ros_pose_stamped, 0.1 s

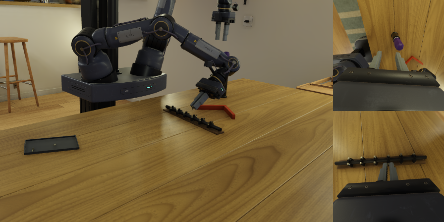R 527 -23 49, -14 -75 -64, -99 17 3, 6. L 372 339 283, -1 -1 -100, 98 -18 -1, 38. Base. Camera 1264 -976 397, -65 70 -30, 72 69 5
right_pose: {position: {x: 0.5270, y: -0.0230, z: 0.0488}, orientation: {x: 0.590, y: -0.688, z: 0.264, w: 0.330}}
right_gripper: {position: 0.0062}
left_pose: {position: {x: 0.3720, y: 0.3388, z: 0.2826}, orientation: {x: 0.768, y: 0.641, z: -0.006, w: 0.001}}
left_gripper: {position: 0.0384}
base: {forward: 0.0000, left: 0.0000, turn_left: 0.000}

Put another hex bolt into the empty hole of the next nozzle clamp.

right_pose: {position: {x: 0.5262, y: -0.0253, z: 0.0471}, orientation: {x: 0.590, y: -0.688, z: 0.264, w: 0.330}}
right_gripper: {position: 0.0000}
left_pose: {position: {x: 0.3720, y: 0.3390, z: 0.2825}, orientation: {x: 0.768, y: 0.641, z: -0.006, w: 0.000}}
base: {forward: 0.0000, left: -0.0001, turn_left: 0.000}
